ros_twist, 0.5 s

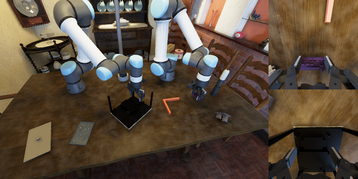R 357 46 848, 0 0 -100, 83 56 0, 85. L 414 487 833, 0 1 -100, -100 -1 0, 61. Camera 957 -89 1446, -74 15 -66, 20 98 0

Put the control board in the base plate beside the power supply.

right_twist: {linear: {x: 0.010, y: -0.011, z: 0.012}, angular: {x: 0.00, y: 0.00, z: 0.05}}
right_gripper: {position: 0.045}
left_twist: {linear: {x: 0.007, y: -0.010, z: 0.002}, angular: {x: 0.00, y: 0.00, z: -0.05}}
left_gripper: {position: 0.051}
